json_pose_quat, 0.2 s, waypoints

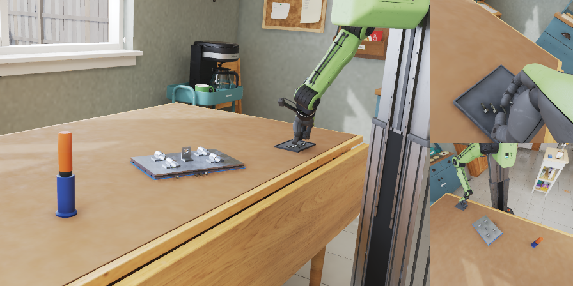R 2 -526 17, 12 -8 -99, -52 -86 0, 4, tips 17 33 106, 18 61 108, 6 43 74, -10 40 66. Base. Camera 657 1143 466, -20 -95 -25, -98 20 5
{"arm": {"position": [0.002, -0.526, 0.017], "rotation": [0.021, 0.961, -0.268, 0.066], "gripper": 0.004, "thumb": [0.017, 0.033, 0.106], "index": [0.018, 0.061, 0.108], "middle": [0.006, 0.043, 0.074], "ring": [-0.010, 0.040, 0.066]}, "base": [0.000, 0.000, 0.000]}

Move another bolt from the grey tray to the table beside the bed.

{"arm": {"position": [-0.001, -0.526, 0.015], "rotation": [0.020, 0.961, -0.269, 0.066], "index": [0.019, 0.060, 0.108], "middle": [0.006, 0.044, 0.073], "ring": [-0.010, 0.040, 0.065]}}
